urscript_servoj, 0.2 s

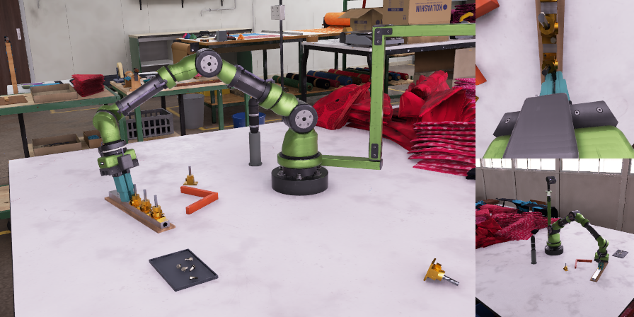R joints 56 52 0 68 -13 83 -153, 314 -401 43, 5 22 -97, 93 -35 -3, 8. Camera 1451 399 540, -89 -36 -29, -37 93 -4
servoj([0.9805, 0.9038, 0.0030, 1.1924, -0.2318, 1.4403, -2.6688])
rq_move(232)

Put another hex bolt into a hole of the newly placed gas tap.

servoj([0.9804, 0.9026, 0.0018, 1.1946, -0.2284, 1.4375, -2.6611])
rq_move(192)
